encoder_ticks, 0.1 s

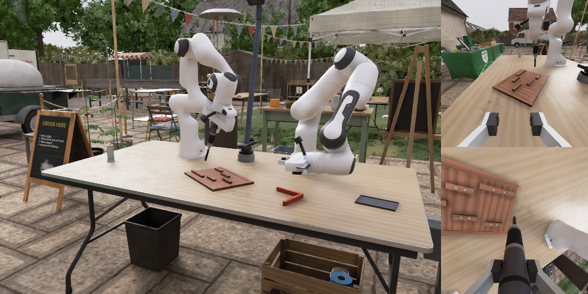R joints 5 -3 47 132 -5 72 74, 333 -38 241, -13 -37 -92, -30 -87 39, 29. L joints -81 40 50 138 44 74 30, 449 352 147, 1 -100 -4, -100 -1 0, 40. Camera 1811 737 511, -87 -44 -21, -45 89 0
2106,2018,2584,3554,1988,2864,2887,29,1131,2508,2622,3622,2546,2885,2386,40

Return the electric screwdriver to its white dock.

2097,1887,2532,3630,2053,2861,2756,0,1131,2507,2623,3623,2547,2884,2386,40
